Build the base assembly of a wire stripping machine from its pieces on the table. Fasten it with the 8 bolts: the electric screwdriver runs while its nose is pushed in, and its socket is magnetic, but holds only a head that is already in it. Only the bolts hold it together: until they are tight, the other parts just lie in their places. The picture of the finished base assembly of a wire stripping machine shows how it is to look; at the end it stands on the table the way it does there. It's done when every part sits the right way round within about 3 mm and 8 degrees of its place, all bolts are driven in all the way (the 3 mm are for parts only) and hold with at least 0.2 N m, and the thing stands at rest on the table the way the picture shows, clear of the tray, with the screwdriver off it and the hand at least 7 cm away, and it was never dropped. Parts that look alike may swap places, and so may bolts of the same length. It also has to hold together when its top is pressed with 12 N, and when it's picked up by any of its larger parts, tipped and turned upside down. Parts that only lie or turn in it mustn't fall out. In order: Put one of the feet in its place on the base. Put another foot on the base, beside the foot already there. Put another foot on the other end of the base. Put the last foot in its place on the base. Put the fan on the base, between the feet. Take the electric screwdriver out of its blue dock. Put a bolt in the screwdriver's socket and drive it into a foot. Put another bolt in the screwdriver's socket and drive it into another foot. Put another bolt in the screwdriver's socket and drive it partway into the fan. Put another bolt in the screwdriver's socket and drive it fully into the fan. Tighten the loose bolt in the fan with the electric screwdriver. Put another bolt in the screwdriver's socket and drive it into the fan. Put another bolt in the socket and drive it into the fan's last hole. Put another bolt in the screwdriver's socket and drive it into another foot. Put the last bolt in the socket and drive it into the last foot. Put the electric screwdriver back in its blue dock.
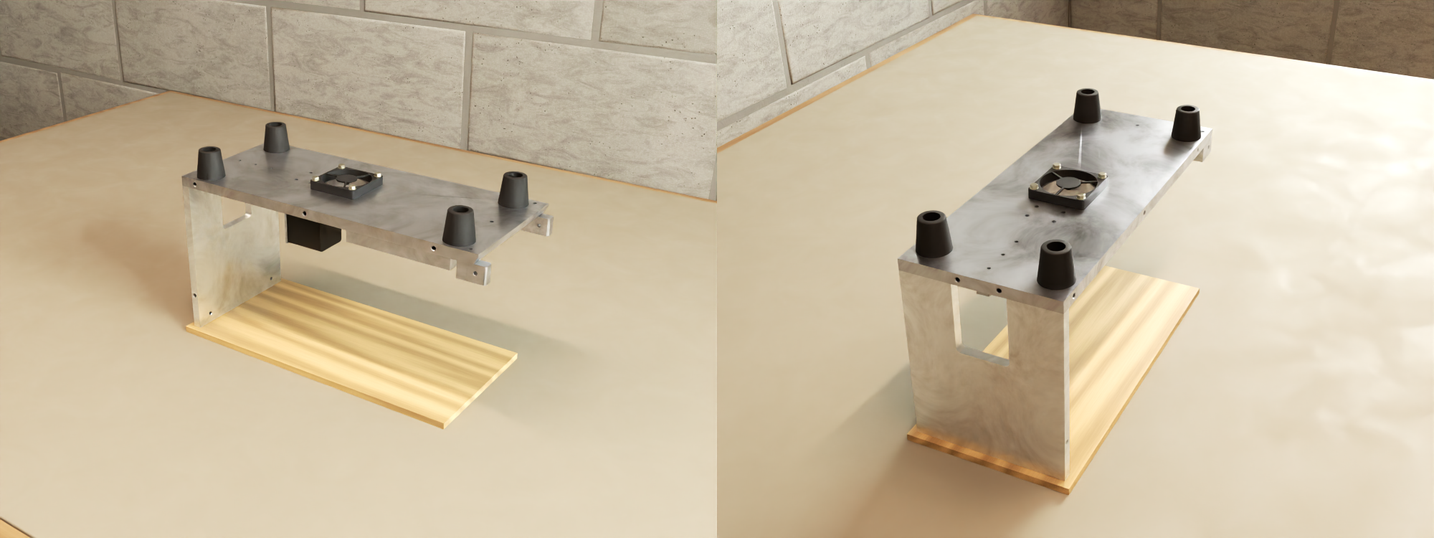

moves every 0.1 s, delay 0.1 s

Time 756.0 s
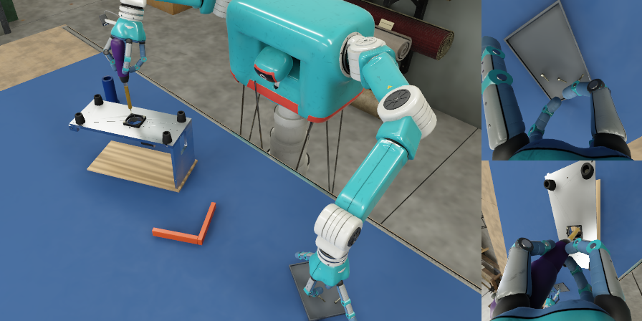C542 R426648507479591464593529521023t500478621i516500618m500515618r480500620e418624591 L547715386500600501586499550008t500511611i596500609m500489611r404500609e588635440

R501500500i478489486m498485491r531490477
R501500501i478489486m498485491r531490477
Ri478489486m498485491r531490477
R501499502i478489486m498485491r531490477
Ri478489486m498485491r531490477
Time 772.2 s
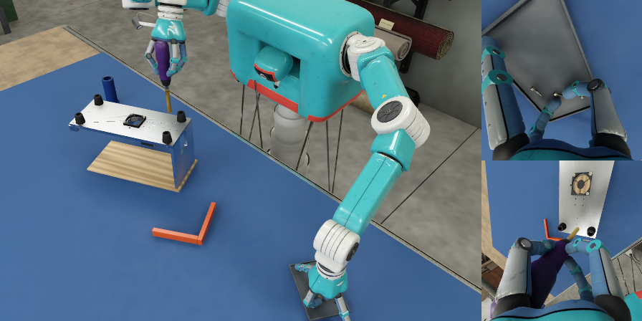C542 R459643494490592462584529546023t500478621i516500618m500514618r480500620e430622569 L548726386500600501586499550008t500511611i596500609m500489611r404500609e586641439

R544492485499488500500i480489487m497488494r531490477
R543493484499488500500i480489487m497488494r531490477
R542492485499489500500i480489487m497488494r531490477
R540492487499491500500i480489487m497488494r531490477
R534492490500493500500i480489487m497488494r531490477
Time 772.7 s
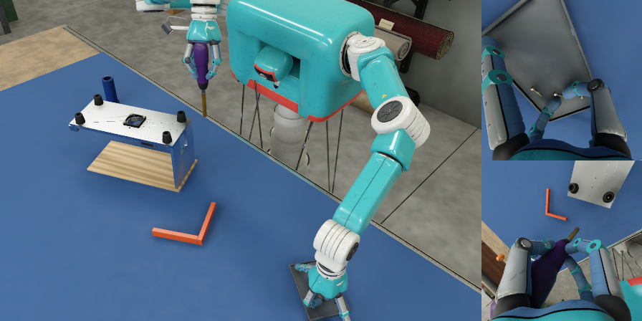C542 R483640485498591460573529562023t500478621i516500618m500514618r480500620e444619558 L548726386500600501586499550008t500511611i596500609m500489611r404500609e586641439

R525493493500496500500i480489488m497488494r531490477
R515495495499498500500i480489488m497488494r531490477
R506496498i480489487m497488494r531490477
Ri480489487m497488494r531490477
R501498501i480489487m497488494r531490477
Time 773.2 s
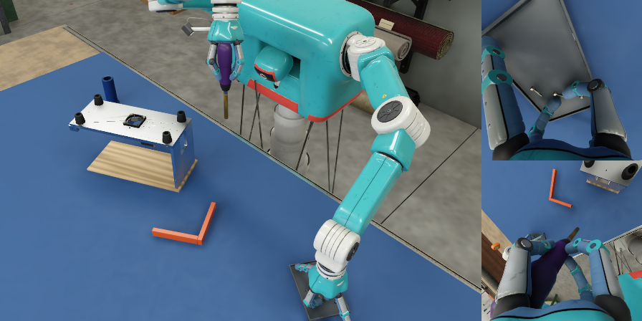C542 R492638482500591459569529566023t500478621i516500618m500514618r480500620e449617554 L548726386500600501586499550008t500511611i596500609m500489611r404500609e586641439

Ri480489487m497488494r531490477
Ri480489487m497488494r531490477
Ri480489487m497488494r531490477
Ri480489487m497488494r531490477 Lm500500501
Ri480489487m497488494r531490477
Ri480489487m497488494r531490477
Ri480489487m497488494r531490477 Lm500499501
Ri480489487m497488494r531490477 L500500500
Ri480489487m497488494r531490477 Lt500496500m500504500
Ri480489487m497488494r531490477 L500500501t500495500m500505500
Ri480489487m497488494r531490477
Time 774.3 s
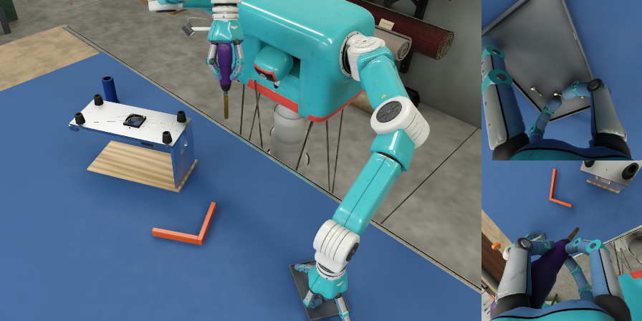C542 R492638482501591459569529566023t500478621i516500618m500514618r480500620e449617554 L547726385500600501586500550004t500509611i596500609m500492611r404500609e585642439

Ri480489487m497488494r531490477 L501500501t500496501m500504501
Ri480489487m497488493r531490477 Lt500500499m500501499
Ri480489487m497488493r531490477 Lt500498497i498500502m500504496r501500501
Ri480489487m497488493r531490477 Li496500503r503500503
Ri480489487m497488494r531490477 Lt500497498i495500504m500505497r504500503
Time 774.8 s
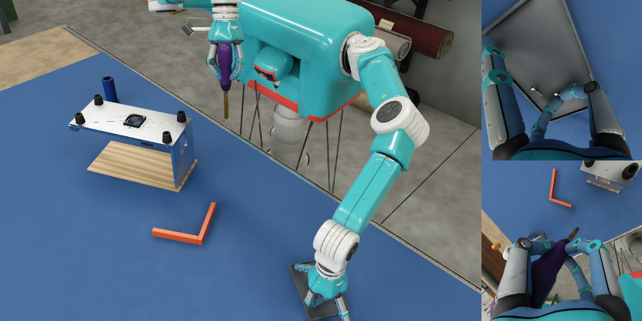C542 R492638481501591459569529566023t500478621i516500618m500514618r480500620e449617554 L547726386500600501586500550000t500506610i595500609m500495610r405500609e585642439

Ri480489487m497488494r531490477 Li496500503m500504498r504500503
Ri480489487m497488494r531490477 Lt500496498i495500504m500505497r504500503
Ri480489487m497488494r531490477 Li495500504m500506497r505500504
Rt500526482i480489487m497488494r531490477 Lt500495497i495500504m500507496r505500504
Ri480489487m497488494r531490477 Li495500504m500508495r506500504
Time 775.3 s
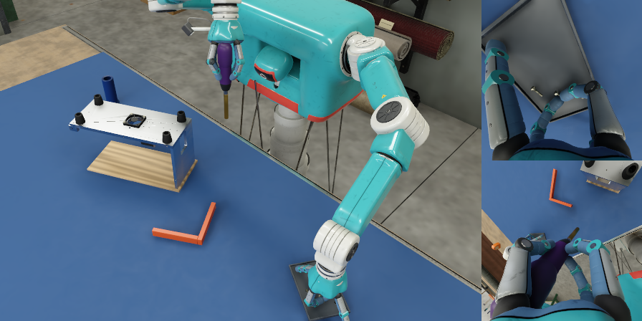C542 R492638482501591459569529566023t500478621i516500618m500514618r480500620e449617554 L547726386500600501586500550000t500506610i592500612m500495610r410500614e585642439

Ri480489487m497488493r531490477 Lt500494496i495500504m500508494
Rt500526483i480489487m497488494r531490477 L501499501r505500504
Ri480489487m497488494r531490477 L501495501i494500504r506500504
Ri480489487m497488494r531490477 L501490501i494500504m500509494
Ri480489487m497488494r531490477 L501484501
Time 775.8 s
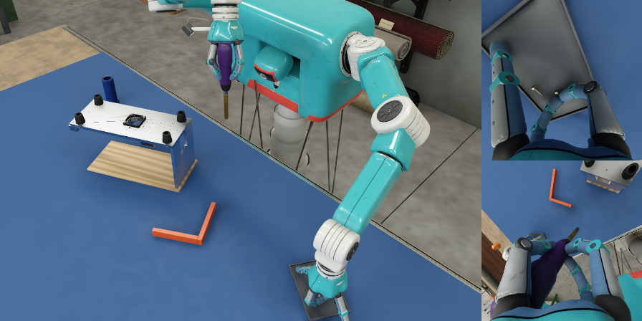C542 R492638481501591459569529566023t500478621i516500618m500514618r480500620e449617554 L548725386500600501586499550000t500505610i587500616m500495610r415500617e586640439

R501497502i480489487m497488494r531490477 L500480502i495500503r504500502
Ri480489487m497488494r531490477 L500481501i495500503
Ri480489487m497488494r531490477 L501486500r504500502
Ri480489487m497488494r531490477 L501492500t500496497m500506495r503500502
Ri480489487m497488494r531490477 Lt500498498i500500499m500504497r501500500
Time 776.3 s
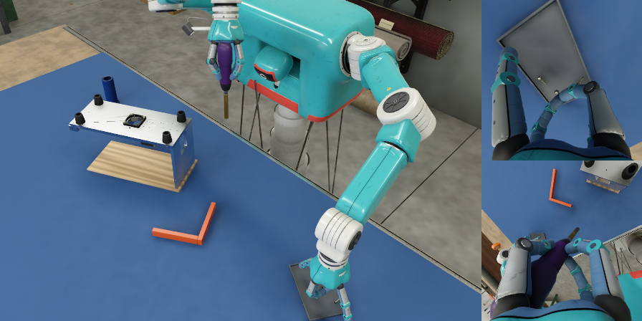C542 R492638482501591459569529566023t500478621i516500618m500514618r480500620e449617554 L548717386500600501586500550000t500505610i581500620m500495611r420500620e588636440

Ri480489487m497488494r531490477 Li502500499r498500498
Ri480489487m497488494r531490477 Li503500498r496500497
Ri480489487m497488493r531490477 Lt500497498i503500498m500505497r495500497
Ri480489487m497488493r531490477 Li502500498r496500498
Ri480489488m497488494r531490478
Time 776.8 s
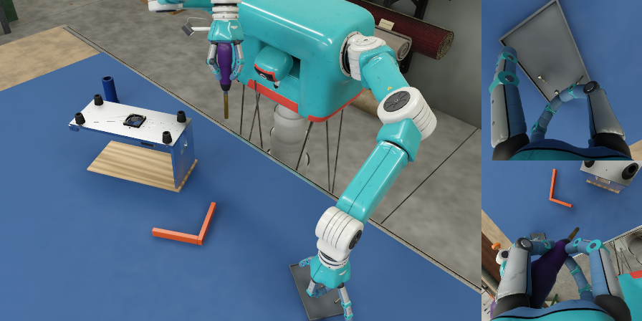C542 R492638482501591459569529566023t500478621i516500618m500515618r480500620e449617554 L548717386500600501586499550000t500505610i583500618m500496611r417500618e588636440

Ri480489487m497488494r531490477 Li502500499r498500499
Ri480489487m497488494r531490477 L500497502
Ri480489487m497488493r531490477 L499494504501500501500
Ri480489487m497488493r531490477 L498490507502500502500
Ri480489488m497488494r531490478 L496487511503500504500t500497498
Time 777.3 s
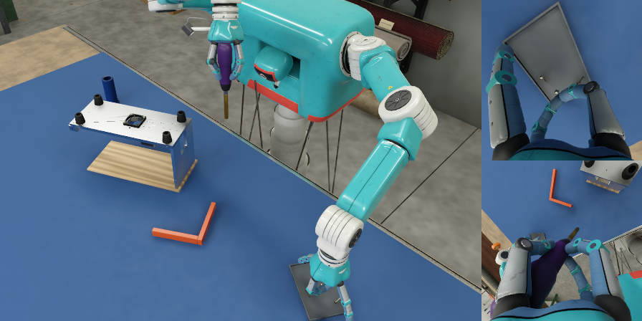C542 R492638482501591459569529566023t500478621i516500618m500515618r480500620e449617554 L547715387499600502586500550000t500505610i585500617m500496611r415500617e589635440

Ri480489487m497488494r531490477 L493485516505499506500
Ri480489487m497488494r531490477 L492484520507499508500
Ri480489487m497488493r531490477 L490484523508499510500
Ri480489487m497488493r531490477 L488485525509499511500
Ri480489487m497488494r531490477 L488486527510499512500
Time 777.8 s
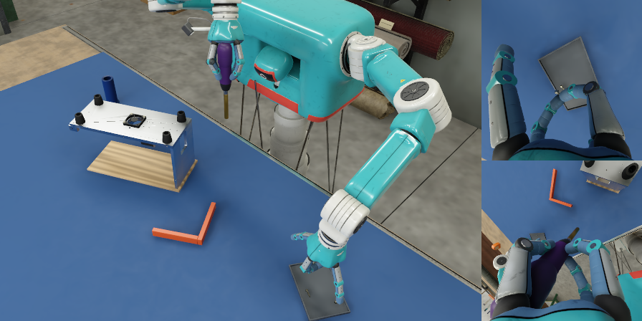C542 R492638482501591459569529566023t500478621i516500618m500515618r480500620e449617554 L541707399483597515585507552000t500505610i585500617m500496610r415500617e597631441

Ri480489487m497488494r531490477 L488488528511499512500
Ri480489487m497488494r531490477 L488490528510499512500
Ri480489487m497488494r531490477 L487492529510499512500
Ri480489487m497488494r531490477 L487493529511499511500
Ri480489487m497488494r531490477 L486493528511499511500
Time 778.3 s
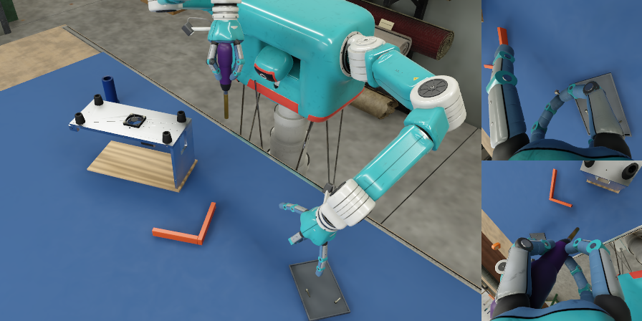C542 R492638482501591459569529566023t500478621i516500618m500515618r480500620e449617554 L534703415462586533582514556000t500505610i585500617m500496610r415500617e604631443

Ri480489487m497488494r531490477 L485493527510499512500
Ri480489487m497488494r531490477 L486492527510499512500
Ri480489487m497488494r531490477 L486493529510499511500
Ri480489487m497488494r531490477 L486494530510500511500
Ri480489487m497488494r531490477 L486495530511500512500
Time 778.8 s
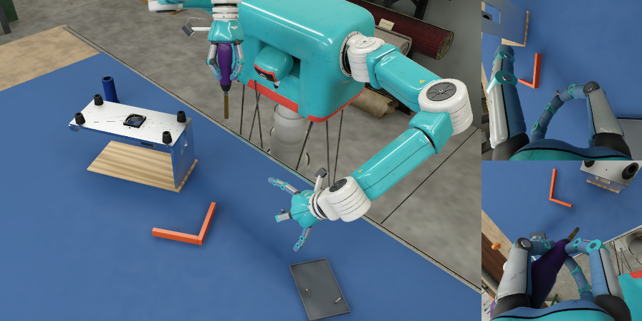C542 R492638482501591459569529566023t500478621i516500618m500515618r480500620e449617554 L525700431445568548577520561000t500505610i585500617m500496610r415500617e609634443

Ri480489487m497488494r531490477 L486495529511499512500
Ri480489487m497488494r531490477 L486496529510499511500
Ri480489487m497488494r531490477 L485496528510499511500
Ri480489487m497488494r531490477 L485495528511500512500
Ri480489487m497488494r531490477 L486496529511500512500
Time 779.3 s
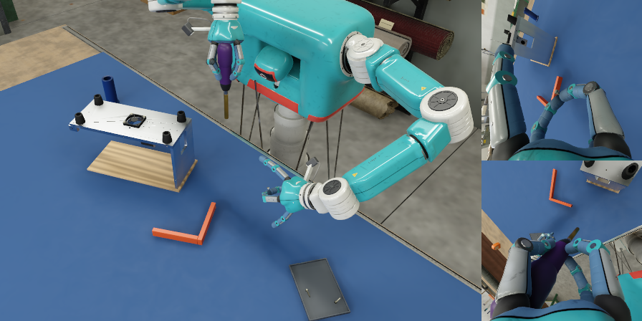C542 R492638482501591459569529566023t500478621i516500618m500515618r480500620e449617554 L516697447432544559572523566000t500505610i585500617m500496610r415500617e610640443

Ri480489487m497488493r531490477 L486496529510499511500m500505496e497512498
Ri480489487m497488493r531490477 L485496529510499511500
Rt500526482i480489487m497488494r531490477 L484497528510500511500
Ri480489487m497488494r531490477 L484498528510500511500
Ri480489488m497488494r531490478 L483497528510500510500
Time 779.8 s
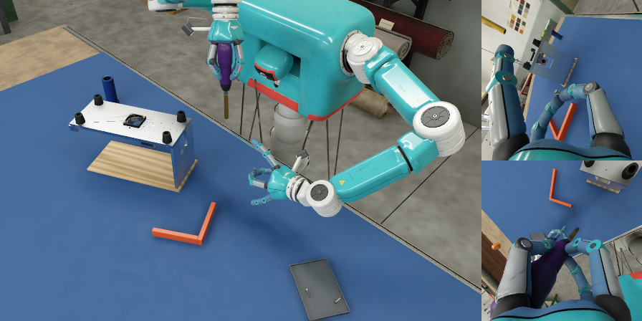C542 R492638482501591459569529566023t500478621i516500618m500515618r480500620e449617554 L507696462425516564566523571000t500505610i585500617m500496610r415500617e608649442

Rt500526483i480489488m497488494r531490478 L481496528508500509500t500497499m500504497
Ri480489488m497488494r531490478 L479497527506500507500t500497498
Ri480489488m497488494r531490478 L478498525505500505500
Ri480489487m497488493r531490477 L480498522503500503500t500497498
Ri480489487m497488494r531490477 L484497517m500505496
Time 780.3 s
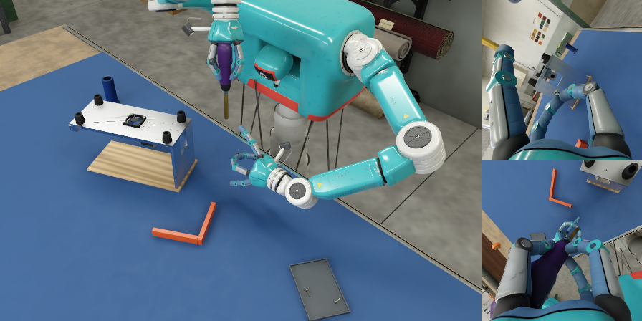C542 R492638482501591459569529566023t500478621i516500618m500515618r480500620e449617554 L496695476424500565564522574000t500505611i585500617m500496611r415500617e600661441

Ri480489487m497488494r531490477 L489498512
Ri480489487m497488494r531490477 L493498508
Ri480489488m497488494r531490478 L496498504
Ri480489488m497488494r531490478
Rt500526482i480489487m497488494r531490477
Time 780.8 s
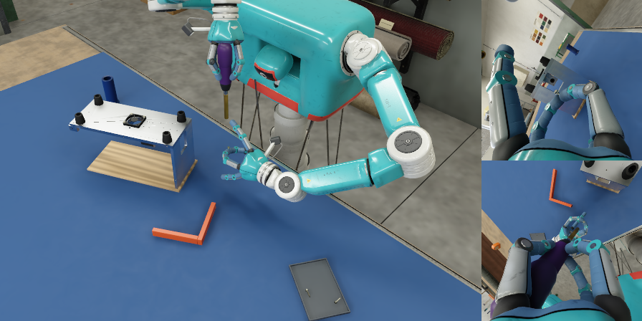C542 R492638482501591459569529566023t500478621i516500618m500515618r480500620e449617554 L492695480424500565564522574000t500505611i585500617m500496611r415500617e597662441

Ri480489487m497488494r531490477
Ri480489488m497488494r531490478
Rt500526483i480489488m497488494r531490478
Ri480489488m497488494r531490478 L500498501
Ri480489488m497488494r531490478
Ri480489487m497488493r531490477
Rt500526482i480489487m497488493r531490477
Ri480489487m497488494r531490477
Ri480489488m497488494r531490478
Rt500526483i480489488m497488494r531490478
Ri480489488m497488494r531490478
Ri480489488m497488494r531490478
Ri480489487m497488494r531490477
Rt500526482i480489487m497488493r531490477
Ri480489487m497488493r531490477
Ri480489488m497488494r531490478
Ri480489488m497488494r531490478
Rt500526483i480489488m497488494r531490478
Ri480489488m497488494r531490478
Ri480489488m497488494r531490478
Ri480489487m497488493r531490477
Rt500526482i480489487m497488494r531490477
Ri480489487m497488494r531490477
Ri480489488m497488494r531490478
Ri480489488m497488494r531490478
Rt500526483i480489488m497488494r531490478
Ri480489488m497488494r531490478
Ri480489488m497488494r531490478
Rt500526482i480489487m497488493r531490477
Ri480489487m497488494r531490477
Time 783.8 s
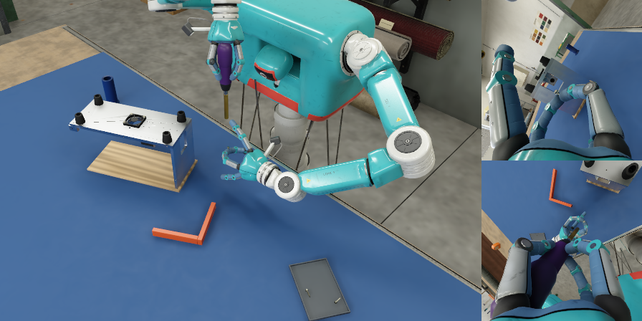C542 R492638482501591459569529566023t500478621i516500618m500515618r480500620e449617554 L492695480424500565564522574000t500505611i585500617m500496611r415500617e597662441

Ri480489488m497488494r531490478
Ri480489488m497488494r531490478
Ri480489488m497488494r531490478
Ri480489488m497488494r531490478
Ri480489488m497488494r531490478
R501498501500499500500i480489488m497488494r531490478
R501501501500498500500i480489488m497488494r531490478
R501504501500496500500i480489488m497488494r531490478
R500510500500492500500i480489488m497488494r531490478
R500515500501489500500i480489488m497488494r531490478
